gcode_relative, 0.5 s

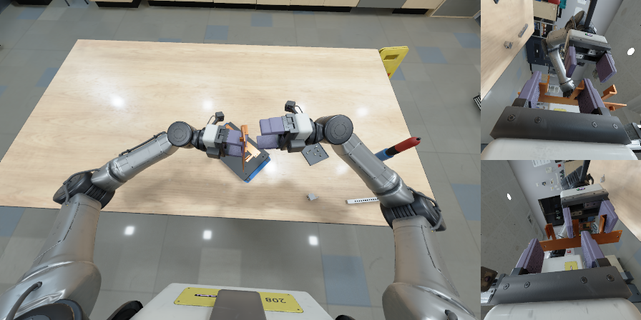R 423 -44 288, -14 99 0, 0 0 -100, 65. L 418 8 233, -14 -99 1, 0 1 100, 63. Base. Camera 216 3 643, 36 2 -93, 5 -100 0

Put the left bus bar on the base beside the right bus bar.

T1 G91 G1 X0.5 Y6.5 Z-0.2
T2 G91 G1 X-0.1 Y-0.3 Z0.0 A0.0 B0.0 C0.0 S52.8
